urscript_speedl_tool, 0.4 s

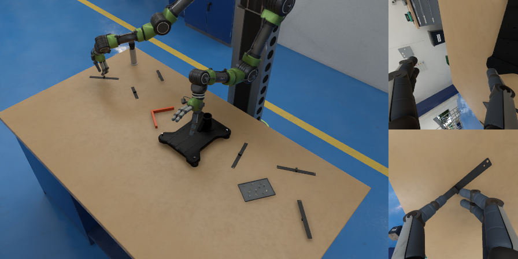R -547 1280 1758, 0 100 0, 75 0 -66, 24, tips 0 -21 146, 12 20 146, -12 20 146. L -28 1137 1146, -45 47 -76, 49 84 23, 126, tips 0 75 145, 12 -74 147, -12 -74 147. Base. Camera 1330, 1 71 70, 100 -2 0

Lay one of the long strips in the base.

speedl(in_tool([-0.002, 0.005, 0.006, 0.00, 0.00, 0.00]), a=5) # right
rq_move(219) # right
set_thumb([0.000, 0.018, -0.005]) # right
set_index([0.000, -0.013, -0.003]) # right
set_middle([0.000, -0.013, -0.003]) # right
speedl(in_tool([0.000, 0.000, 0.000, 0.00, 0.00, 0.00]), a=5) # left
rq_move(0) # left
set_thumb([0.000, 0.000, 0.000]) # left
set_index([0.000, 0.000, 0.000]) # left
set_middle([0.000, 0.000, 0.000]) # left
set_base([0.000, 0.000, 0.000])
